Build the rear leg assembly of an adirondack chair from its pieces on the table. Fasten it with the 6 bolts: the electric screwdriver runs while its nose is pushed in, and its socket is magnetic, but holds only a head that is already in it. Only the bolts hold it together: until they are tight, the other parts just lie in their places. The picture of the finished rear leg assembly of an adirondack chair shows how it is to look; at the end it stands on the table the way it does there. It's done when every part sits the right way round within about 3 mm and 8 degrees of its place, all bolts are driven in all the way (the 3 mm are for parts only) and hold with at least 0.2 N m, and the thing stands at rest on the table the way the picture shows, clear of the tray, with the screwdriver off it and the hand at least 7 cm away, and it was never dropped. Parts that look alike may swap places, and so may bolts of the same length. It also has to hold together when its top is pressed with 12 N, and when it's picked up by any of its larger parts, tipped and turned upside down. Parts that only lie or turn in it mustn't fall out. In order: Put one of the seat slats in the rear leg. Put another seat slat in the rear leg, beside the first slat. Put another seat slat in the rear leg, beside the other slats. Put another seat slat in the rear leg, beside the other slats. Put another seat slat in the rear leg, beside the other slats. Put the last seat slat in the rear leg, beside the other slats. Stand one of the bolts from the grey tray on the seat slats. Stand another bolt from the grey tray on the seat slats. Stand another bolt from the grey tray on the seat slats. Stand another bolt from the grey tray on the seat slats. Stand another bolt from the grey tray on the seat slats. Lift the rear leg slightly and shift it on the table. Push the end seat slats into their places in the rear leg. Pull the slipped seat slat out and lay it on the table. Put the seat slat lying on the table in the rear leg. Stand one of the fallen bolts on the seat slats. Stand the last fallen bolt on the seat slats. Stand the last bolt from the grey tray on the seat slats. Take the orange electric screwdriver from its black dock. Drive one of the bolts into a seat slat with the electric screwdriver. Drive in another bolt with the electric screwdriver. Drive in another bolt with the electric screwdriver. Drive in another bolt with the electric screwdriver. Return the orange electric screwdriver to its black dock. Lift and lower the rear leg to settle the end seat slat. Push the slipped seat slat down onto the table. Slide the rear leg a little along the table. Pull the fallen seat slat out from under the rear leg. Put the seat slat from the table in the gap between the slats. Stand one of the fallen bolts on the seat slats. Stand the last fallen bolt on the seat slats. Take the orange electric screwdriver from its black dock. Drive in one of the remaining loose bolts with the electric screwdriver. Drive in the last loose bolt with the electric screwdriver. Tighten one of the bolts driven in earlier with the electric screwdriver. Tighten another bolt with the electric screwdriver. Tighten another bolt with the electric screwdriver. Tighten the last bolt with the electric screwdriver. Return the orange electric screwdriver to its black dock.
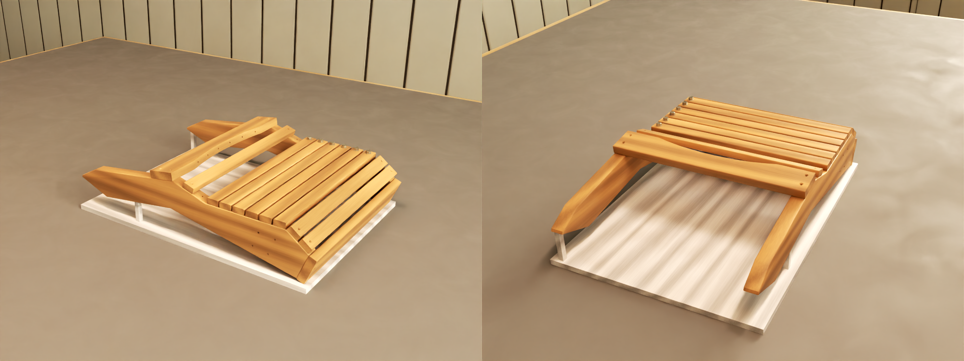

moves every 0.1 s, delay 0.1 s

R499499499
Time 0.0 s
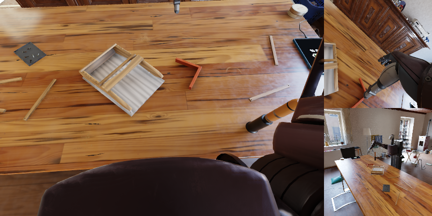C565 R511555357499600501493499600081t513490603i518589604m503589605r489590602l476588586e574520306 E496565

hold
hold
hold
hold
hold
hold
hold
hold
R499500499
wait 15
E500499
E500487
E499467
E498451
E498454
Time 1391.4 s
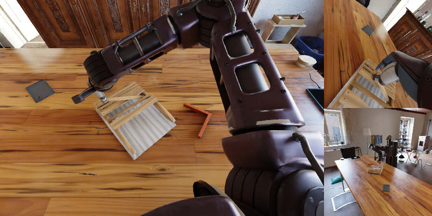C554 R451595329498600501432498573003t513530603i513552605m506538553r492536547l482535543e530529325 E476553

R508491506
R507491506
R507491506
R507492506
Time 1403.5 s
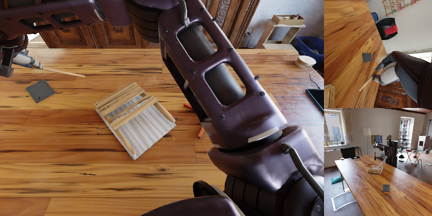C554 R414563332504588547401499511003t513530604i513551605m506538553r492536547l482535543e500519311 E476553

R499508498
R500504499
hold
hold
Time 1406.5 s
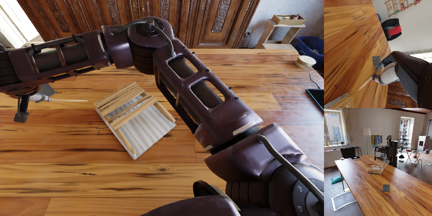C554 R412583319504590543401499512003t513530604i513551605m506538553r492536547l482535543e497539316 E476553

R498505484499500500500
R498505485498500501500
R498505485
R498506484497500500500
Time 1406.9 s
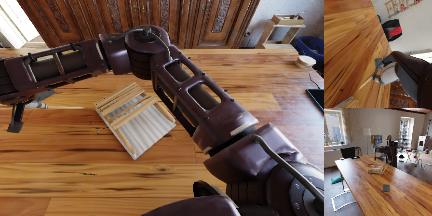C554 R411585313503591540401498512003t513530604i513551605m506538553r492536547l482535543e495542316 E476553

R498506483497500500500
R498506484497500500500
R498506485497500501500t501511496
R498507485497500500500
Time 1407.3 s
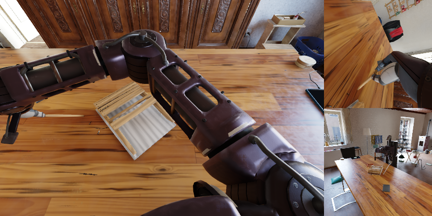C554 R410588307503593537401499512003t513530604i513551605m506538553r492536547l482535543e493544315 E476553

R499507485497500500500
R499508486497500500500
R499508487497500501500
R499508486497500501500
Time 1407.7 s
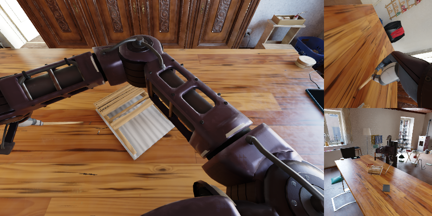C554 R410591302503594533401499512003t513530604i513552605m506538553r492536547l482535543e492546314 E476553

R498508486497500501500
R498509486497500500500
R498510487497500500500
R499511488497500500500e496504497
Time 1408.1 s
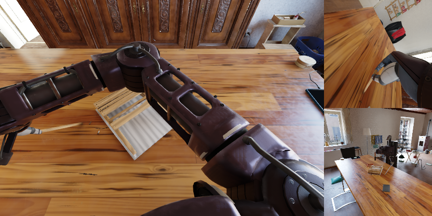C554 R409594297502596529401498512003t513530604i513552605m506538553r492536547l482535543e490549313 E476553

R499511488497500501500
R499510488497500501500
R499510487497500500500
R499511487497500500500
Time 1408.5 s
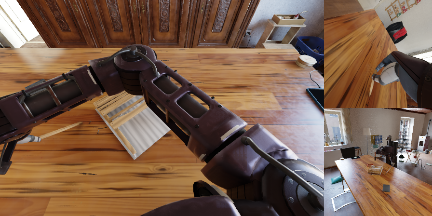C554 R409598292501597525401498512003t513530604i513552605m506538553r492536547l482535543e489550312 E476553

R499512488497500500500
R499512489497500501500
R499512490497500501500
R499513490497500500500
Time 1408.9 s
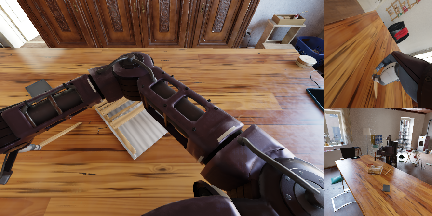C554 R408602288501598521401498512003t513530604i513552605m506538553r492536547l482535543e487554311 E476553

R500513490497500500500
R499512491497500501500
R499513492497500501500e501518498
R499513493497500500500e501522497
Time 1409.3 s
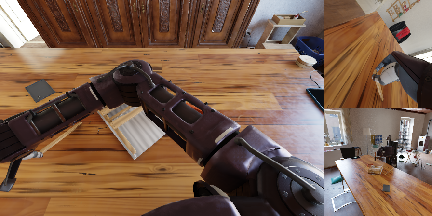C554 R408608284500598517401498512003t513530604i513552605m506538553r492536547l482535543e487558310 E476553

R500514493497500500500
R499514493497500501500
R499514493497500501500
R499515493497500500500
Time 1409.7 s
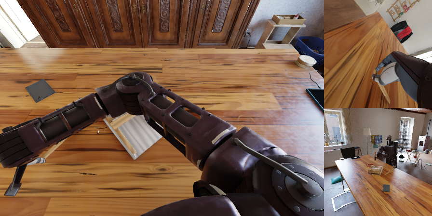C554 R407613282500599513401498512003t513530604i513552605m506538553r492536547l482535543e487565309 E476553

R499515493497500500500e502519495
R499515494497500501500
R500515495497500501500e504520495
R500516495497500501500
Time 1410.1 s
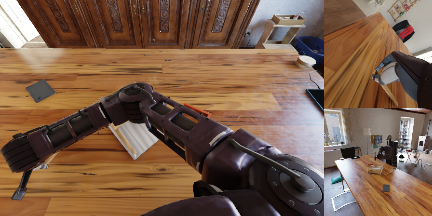C554 R407620279499600509401498512003t513530604i513552605m506538553r492536547l482535543e487572307 E476553

R500515495497500500500
R500514496497500500500
R500513497497500501500e504515496
R500512498497500501500e505518495
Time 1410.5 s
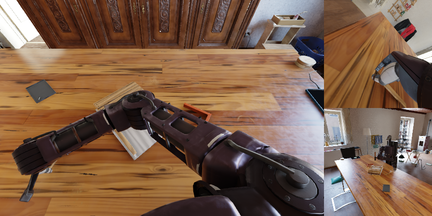C554 R407626278499600505401499512003t513530604i513552605m506538553r492536547l482535543e488578305 E476553

R500512498497500501500
R500511497497500500500
R500510497
R500508498499500500500
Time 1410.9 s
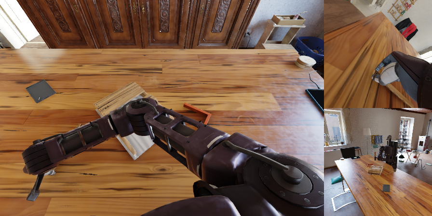C554 R407631277499600501401498513003t513530604i513552605m506538553r492536547l482535543e490583304 E476553

R500506499
R500505499
R500504499
hold
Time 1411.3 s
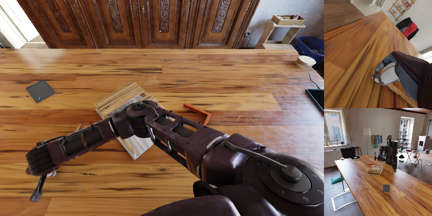C554 R407633277498600500401498513003t513530604i513552605m506538553r492536547l482535543e490585303 E476553

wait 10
Ri501490497
hold
hold
hold
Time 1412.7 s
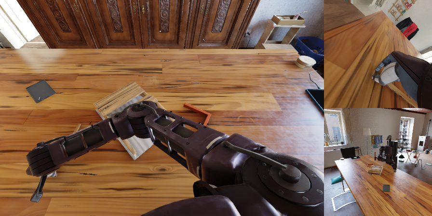C554 R407633277498600500401498513003t513530604i513552605m506538553r492536547l482535543e490585303 E476553

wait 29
Ri502489496
hold
hold
hold
